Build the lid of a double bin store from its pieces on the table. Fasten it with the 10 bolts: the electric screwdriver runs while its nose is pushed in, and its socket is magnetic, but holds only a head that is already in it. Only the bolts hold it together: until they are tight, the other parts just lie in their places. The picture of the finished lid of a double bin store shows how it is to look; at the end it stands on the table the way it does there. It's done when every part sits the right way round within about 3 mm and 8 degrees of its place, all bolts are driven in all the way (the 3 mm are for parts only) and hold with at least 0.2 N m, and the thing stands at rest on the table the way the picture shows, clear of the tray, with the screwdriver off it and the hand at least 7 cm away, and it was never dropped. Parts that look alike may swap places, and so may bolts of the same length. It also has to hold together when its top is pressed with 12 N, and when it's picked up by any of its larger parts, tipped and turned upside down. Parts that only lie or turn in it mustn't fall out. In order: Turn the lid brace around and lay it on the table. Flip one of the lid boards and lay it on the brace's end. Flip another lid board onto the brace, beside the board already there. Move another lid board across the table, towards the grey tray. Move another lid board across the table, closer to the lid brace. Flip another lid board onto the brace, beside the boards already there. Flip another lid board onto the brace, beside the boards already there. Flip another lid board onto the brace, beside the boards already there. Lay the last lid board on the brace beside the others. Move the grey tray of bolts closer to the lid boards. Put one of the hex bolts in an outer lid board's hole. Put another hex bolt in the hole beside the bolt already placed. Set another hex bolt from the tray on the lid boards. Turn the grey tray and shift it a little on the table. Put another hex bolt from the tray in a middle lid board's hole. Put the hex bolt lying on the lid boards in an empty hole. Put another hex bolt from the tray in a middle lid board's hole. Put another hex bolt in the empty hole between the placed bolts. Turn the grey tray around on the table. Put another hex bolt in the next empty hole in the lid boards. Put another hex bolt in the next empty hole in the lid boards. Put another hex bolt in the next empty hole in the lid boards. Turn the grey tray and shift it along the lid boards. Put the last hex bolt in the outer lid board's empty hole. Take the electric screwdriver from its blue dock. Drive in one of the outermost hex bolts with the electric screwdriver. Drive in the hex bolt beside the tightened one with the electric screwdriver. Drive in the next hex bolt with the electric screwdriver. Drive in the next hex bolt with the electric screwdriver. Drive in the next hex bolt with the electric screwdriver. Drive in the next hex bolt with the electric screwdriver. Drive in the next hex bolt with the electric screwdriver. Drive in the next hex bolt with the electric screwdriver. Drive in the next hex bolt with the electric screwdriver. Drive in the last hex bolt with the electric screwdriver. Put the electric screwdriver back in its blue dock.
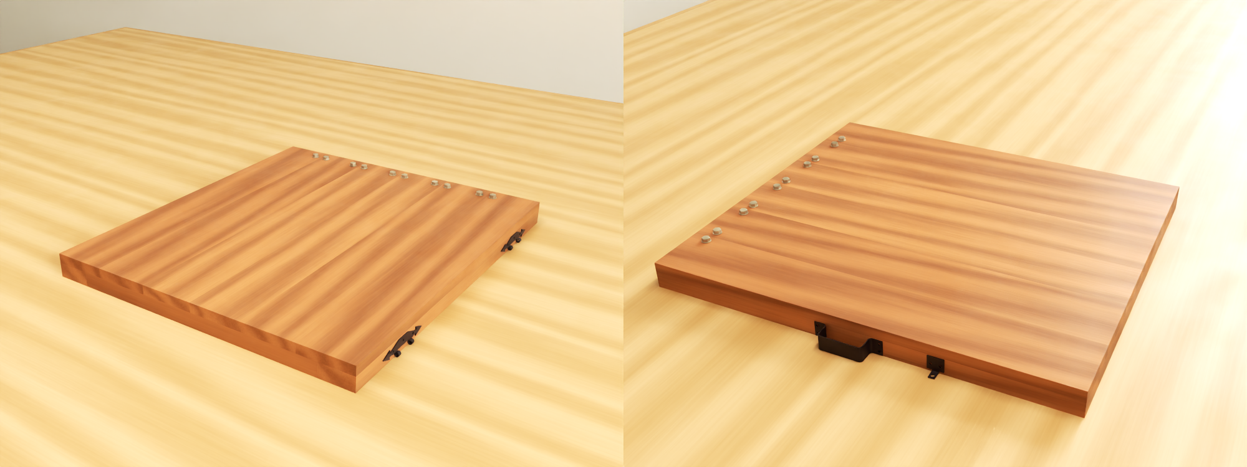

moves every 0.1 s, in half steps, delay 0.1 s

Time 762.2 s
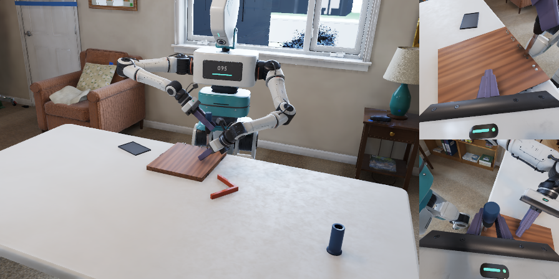C522 R511657681573567483479499402032e397595726 L496683649441569542558501581000e593632670

R498512501
R498512501
hold
R500510500
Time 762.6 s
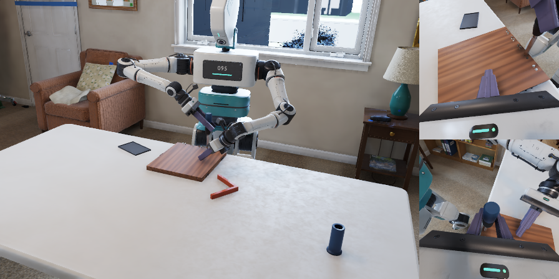C522 R511657681573567483479499402032e397596726 L496683649441569542558501581000e593632670

R500510500
hold
R497510499
R497512499
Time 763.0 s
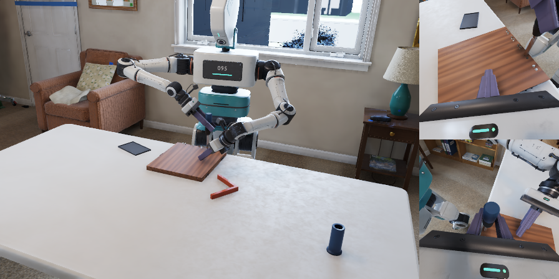C522 R511658681573567484479499402032e398596726 L496683649441569542558501581000e593632670

hold
R500512500
hold
R501512502
